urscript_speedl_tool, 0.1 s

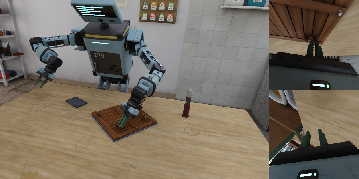R -668 511 1146, -55 77 -33, 80 59 4, 28. L -52 591 816, -46 82 -34, 54 -5 -84, 6. Base. Camera 646, 2 41 91, 100 -4 0

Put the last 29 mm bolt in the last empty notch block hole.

speedl(in_tool([0.000, 0.000, 0.000, 0.00, 0.00, 0.00]), a=5) # right
rq_move(190) # right
speedl(in_tool([0.006, -0.001, 0.010, 0.00, 0.00, 0.00]), a=5) # left
rq_move(254) # left
set_base([0.000, 0.000, 0.00])
